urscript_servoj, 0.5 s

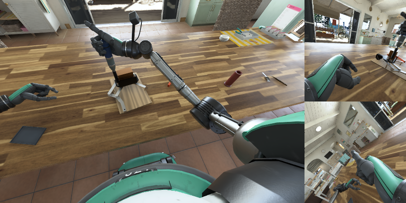R joints 47 13 -34 90 87 -40 39, 553 121 292, -27 96 -5, 96 27 2, 0, tips 66 95 80, 22 35 64, 5 36 70, -11 31 66, -29 45 75. L joints 35 48 -15 52 125 -70 -41, 556 379 74, 1 -80 -59, -94 19 -27, 7, tips 14 -31 124, 15 -63 125, 7 -44 74, -10 -40 66, -21 -39 59. Torso joints 228. Base. Head -14 49. Camera 134 -19 506, 52 -16 -84, -24 -97 3
servoj([0.8136, 0.2240, -0.6006, 1.5643, 1.5243, -0.6950, 0.6891]) # right
rq_move(255) # right
set_thumb([0.066, 0.095, 0.080]) # right
set_index([0.022, 0.035, 0.064]) # right
set_middle([0.005, 0.036, 0.070]) # right
set_ring([-0.011, 0.031, 0.066]) # right
set_little([-0.029, 0.045, 0.075]) # right
servoj([0.6098, 0.8457, -0.2542, 0.8999, 2.1760, -1.2294, -0.7114]) # left
rq_move(236) # left
set_thumb([0.014, -0.031, 0.124]) # left
set_index([0.015, -0.063, 0.125]) # left
set_middle([0.007, -0.044, 0.074]) # left
set_ring([-0.010, -0.040, 0.066]) # left
set_little([-0.021, -0.039, 0.059]) # left
set_torso([0.228])
set_base([0.000, 0.000, 0.0000])
set_head([-0.2448, 0.8536])

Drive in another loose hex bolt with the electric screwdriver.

servoj([0.8047, 0.2193, -0.5984, 1.5527, 1.5340, -0.6940, 0.6709]) # right
set_thumb([0.064, 0.096, 0.080]) # right
set_index([0.022, 0.038, 0.060]) # right
set_middle([0.005, 0.039, 0.064]) # right
set_ring([-0.011, 0.034, 0.062]) # right
set_little([-0.029, 0.045, 0.074]) # right
servoj([0.6140, 0.8442, -0.2560, 0.8958, 2.1744, -1.2306, -0.7114]) # left
set_thumb([0.015, -0.031, 0.124]) # left
set_base([0.000, 0.000, -0.0005])
set_head([-0.2437, 0.8536])
